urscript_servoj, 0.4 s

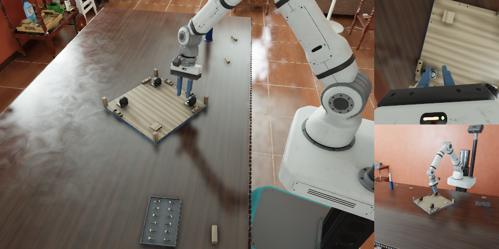R joints 11 39 101 24 46 -120, 593 -40 73, -1 30 -95, 100 2 -1, 28. Torso joints 455. Base. Camera 208 808 776, 29 -67 -68, -92 -40 0
servoj([0.1938, 0.6880, 1.7707, 0.4103, 0.8035, -2.0951])
rq_move(191)
set_torso([0.455])
set_base([0.000, 0.000, 0.0000])

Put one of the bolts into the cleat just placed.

servoj([-0.0016, 0.6572, 1.8022, 0.1798, 0.7286, -1.9764])
rq_move(226)
set_base([0.000, 0.000, -0.0001])
